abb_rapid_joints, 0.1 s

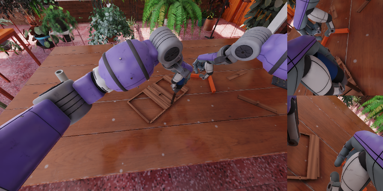R joints 119 68 -94 103 70 -50 29, 571 -297 133, 0 0 -100, 98 21 0, 5, tips 17 33 107, 18 61 108, 7 44 74, -10 40 66. L joints 97 1 -65 88 52 -77 15, 504 -177 143, 1 2 -100, -52 86 1, 28, tips 15 -27 123, 20 -69 125, 4 -69 124, -12 -67 122. Torso joints 365. Base. Head -5 50. Camera 182 -6 480, 64 -5 -77, -8 -100 0
T_ROB_R: MoveAbsJ [118.9,68.3,-94.4,102.6,70.5,-50.3,29.4], vmax, fine, tool0;
T_ROB_R: g_MoveTo 4.9;
T_ROB_R: Set_thumb [17.2,32.7,106.5];
T_ROB_R: Set_index [18.2,61.2,108.3];
T_ROB_R: Set_middle [6.7,44.0,73.9];
T_ROB_R: Set_ring [-9.9,40.2,66.1];
T_ROB_L: MoveAbsJ [96.6,1.4,-64.9,87.6,51.7,-76.6,15.3], vmax, fine, tool0;
T_ROB_L: g_MoveTo 27.5;
T_ROB_L: Set_thumb [15.2,-26.6,123.5];
T_ROB_L: Set_index [20.4,-69.4,124.8];
T_ROB_L: Set_middle [3.6,-68.7,123.9];
T_ROB_L: Set_ring [-12.3,-67.3,121.7];
Set_torso [364.9];
Set_base [0.0,0.0,0.0];
Set_head [-4.8,50.0];

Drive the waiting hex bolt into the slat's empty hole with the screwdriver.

T_ROB_R: MoveAbsJ [118.9,68.2,-94.4,102.5,70.5,-50.3,29.3], vmax, fine, tool0;
T_ROB_R: g_MoveTo 4.5;
T_ROB_R: Set_thumb [17.3,33.0,106.9];
T_ROB_R: Set_index [18.1,61.2,108.2];
T_ROB_R: Set_middle [6.6,44.0,74.1];
T_ROB_R: Set_ring [-9.9,40.3,65.6];
T_ROB_L: MoveAbsJ [96.3,1.6,-65.1,87.6,51.6,-76.3,15.2], vmax, fine, tool0;
T_ROB_L: g_MoveTo 12.6;
T_ROB_L: Set_thumb [18.4,-53.6,113.5];
T_ROB_L: Set_index [20.1,-53.5,120.7];
T_ROB_L: Set_middle [4.5,-62.1,121.2];
T_ROB_L: Set_ring [-12.3,-67.2,121.7];
Set_base [0.1,-0.2,0.0];
Set_head [-4.9,50.0];
